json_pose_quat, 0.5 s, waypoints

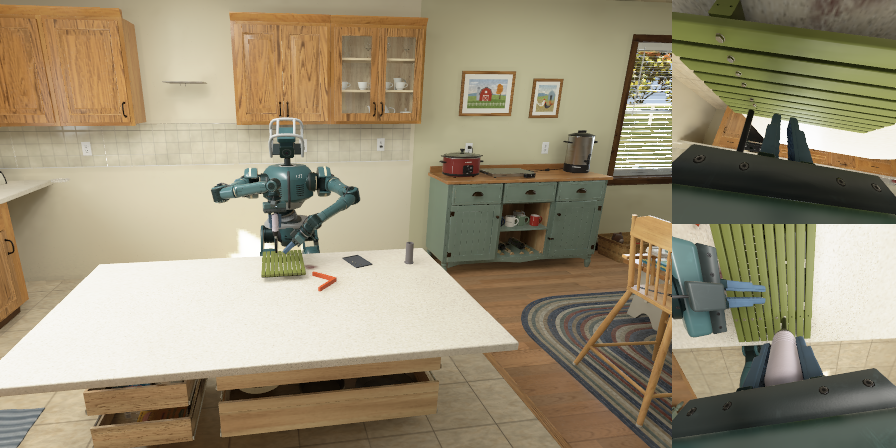R 450 -86 956, 0 0 -100, 17 -99 0, 33. L 513 -38 841, -10 -69 -71, 99 -14 0, 11. Base. Camera 2499 -86 1568, -95 14 -29, 15 99 0
{"right": {"position": [0.450, -0.086, 0.956], "rotation": [0.001, -0.996, -0.086, 0.000], "gripper": 0.033}, "left": {"position": [0.513, -0.038, 0.841], "rotation": [0.249, 0.699, 0.607, -0.286], "gripper": 0.011}, "base": [0.000, 0.000, 0.000]}

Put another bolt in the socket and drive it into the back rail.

{"right": {"position": [0.445, -0.028, 1.022], "rotation": [0.000, -0.996, -0.086, 0.000], "gripper": 0.001}, "left": {"position": [0.539, 0.107, 0.839], "rotation": [0.158, 0.739, 0.629, -0.181]}}
